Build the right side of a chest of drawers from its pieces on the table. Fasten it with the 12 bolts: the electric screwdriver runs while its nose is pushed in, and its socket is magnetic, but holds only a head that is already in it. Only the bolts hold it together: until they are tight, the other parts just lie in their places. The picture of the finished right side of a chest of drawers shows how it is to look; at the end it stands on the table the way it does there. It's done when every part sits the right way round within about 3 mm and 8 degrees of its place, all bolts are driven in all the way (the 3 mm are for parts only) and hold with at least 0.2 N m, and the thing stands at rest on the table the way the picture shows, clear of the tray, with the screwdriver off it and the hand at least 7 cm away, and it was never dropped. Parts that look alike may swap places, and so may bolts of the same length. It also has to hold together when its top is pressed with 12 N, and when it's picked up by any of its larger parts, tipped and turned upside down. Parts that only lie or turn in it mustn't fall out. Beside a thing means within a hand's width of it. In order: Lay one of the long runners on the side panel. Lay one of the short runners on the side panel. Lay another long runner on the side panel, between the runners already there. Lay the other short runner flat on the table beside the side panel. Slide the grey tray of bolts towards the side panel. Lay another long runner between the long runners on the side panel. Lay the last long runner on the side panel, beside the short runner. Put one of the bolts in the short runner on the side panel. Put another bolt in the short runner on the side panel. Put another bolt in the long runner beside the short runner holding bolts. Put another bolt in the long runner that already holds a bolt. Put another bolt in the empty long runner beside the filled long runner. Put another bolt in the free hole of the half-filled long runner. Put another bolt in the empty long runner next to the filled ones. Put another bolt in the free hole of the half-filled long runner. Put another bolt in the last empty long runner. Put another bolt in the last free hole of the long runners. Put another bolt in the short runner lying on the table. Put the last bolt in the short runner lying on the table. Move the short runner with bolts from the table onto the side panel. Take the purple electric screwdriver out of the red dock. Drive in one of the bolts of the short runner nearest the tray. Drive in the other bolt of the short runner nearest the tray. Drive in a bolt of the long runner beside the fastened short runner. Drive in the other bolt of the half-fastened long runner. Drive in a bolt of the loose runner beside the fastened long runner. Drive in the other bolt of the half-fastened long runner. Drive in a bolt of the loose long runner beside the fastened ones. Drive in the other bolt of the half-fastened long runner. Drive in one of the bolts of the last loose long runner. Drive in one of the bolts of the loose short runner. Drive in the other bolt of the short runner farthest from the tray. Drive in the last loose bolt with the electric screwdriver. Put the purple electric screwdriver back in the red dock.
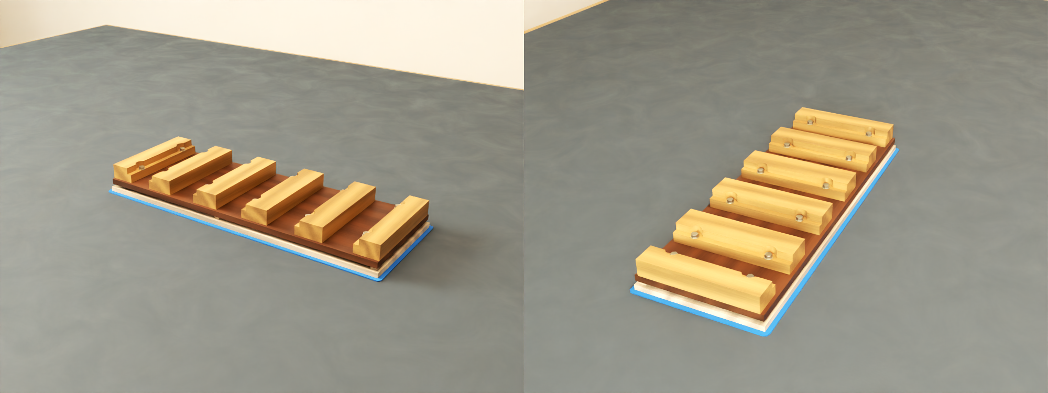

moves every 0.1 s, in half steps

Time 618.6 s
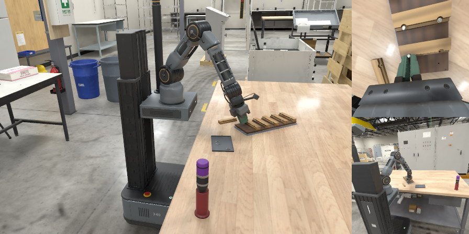C522 R587645582537591516539500408006e529532610

R501500502
R499502502
hold
R500504500
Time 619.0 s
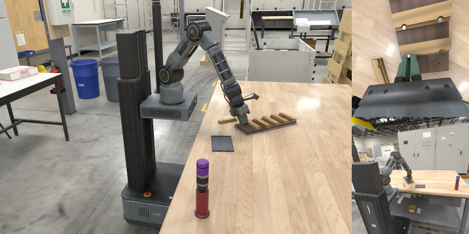C522 R586645583538591516539500408006e529532610

R500504500
R500504500
hold
hold
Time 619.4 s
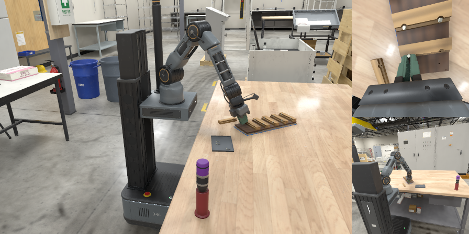C522 R586645583538591516539500408006e529533610

hold
hold
hold
hold
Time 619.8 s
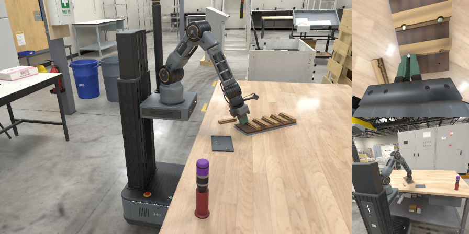C522 R586645583538591516539500408006e529533610

hold
hold
hold
R500504500500500500514
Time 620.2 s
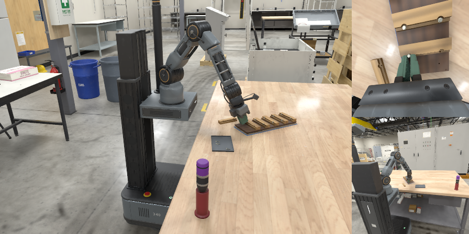C522 R586645583538591516539500408006e529533610

R500504500500500500505
hold
hold
hold
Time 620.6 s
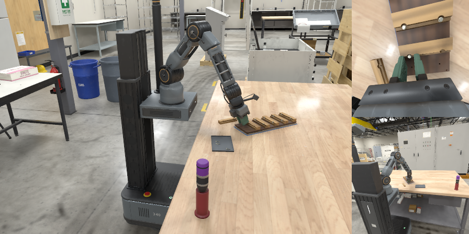C522 R586646583538591516539500408020e530533610

hold
hold
hold
hold
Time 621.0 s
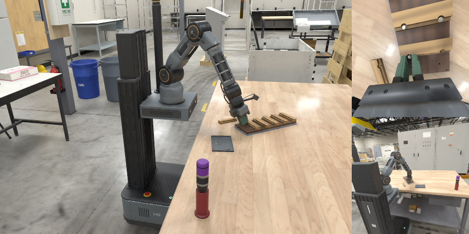C522 R586646583538591516539500408011e530533610

hold
hold
hold
hold
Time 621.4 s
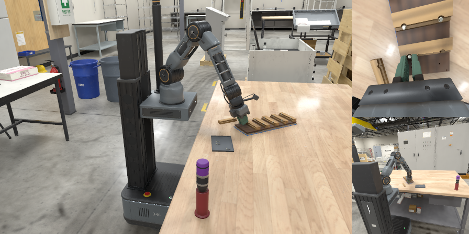C522 R586646583538591516539500408011e530533610

hold
hold
hold
hold
